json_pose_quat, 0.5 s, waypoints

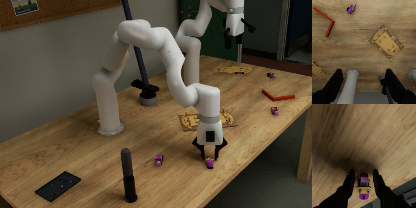R 588 -242 30, 6 -8 -99, 80 60 0, 42. L 411 213 356, 0 0 -100, 0 -100 0, 89. Camera 1227 -1187 815, -63 64 -44, 73 68 -6
{"right": {"position": [0.588, -0.242, 0.030], "rotation": [0.046, 0.446, 0.893, -0.024], "gripper": 0.042}, "left": {"position": [0.411, 0.213, 0.356], "rotation": [0.001, 1.000, 0.000, 0.000], "gripper": 0.089}}

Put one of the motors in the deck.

{"right": {"position": [0.588, -0.242, 0.028], "rotation": [0.046, 0.446, 0.893, -0.023], "gripper": 0.002}}
